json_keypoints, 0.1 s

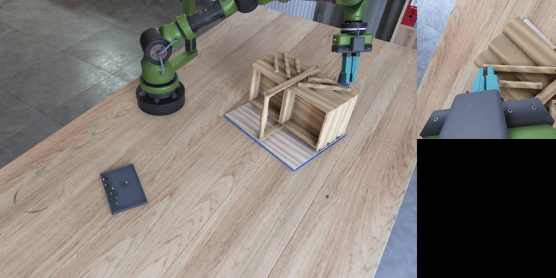R 550 205 959, 28 -34 -90, -79 -61 -2, 6. Camera 708 -728 1533, -41 59 -69, 82 57 1
{"arm": {"points": [516.4, 245.1, 1066.5, 560.9, 212.5, 959.1, 540.1, 196.6, 958.5]}}

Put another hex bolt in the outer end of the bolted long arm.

{"arm": {"points": [515.5, 245.7, 1064.5, 558.7, 209.8, 957.9, 542.5, 197.8, 957.4]}}
